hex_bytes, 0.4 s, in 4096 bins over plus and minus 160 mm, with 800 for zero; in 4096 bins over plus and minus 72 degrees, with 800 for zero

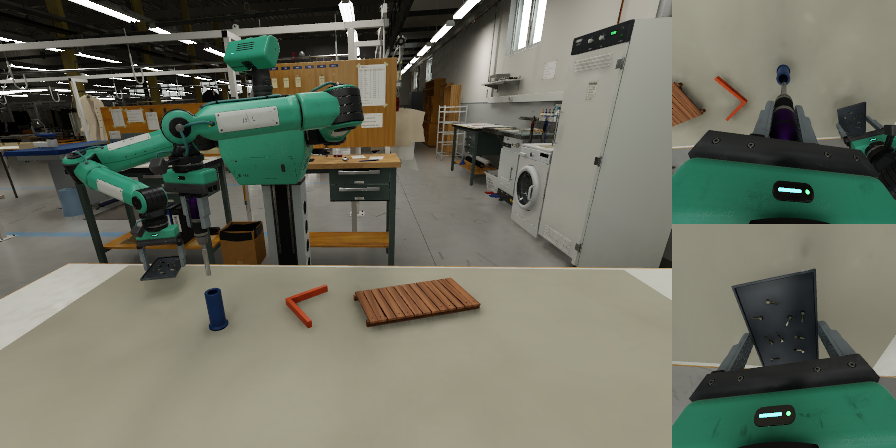R -550 439 918, 0 100 0, -99 0 -17, 96. L -322 233 704, 0 100 0, -94 0 34, 29. Base. Camera 515, -1 33 94, 100 4 0

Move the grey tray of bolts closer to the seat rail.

86F4F2829800800800388800800800800800800FF3800800800
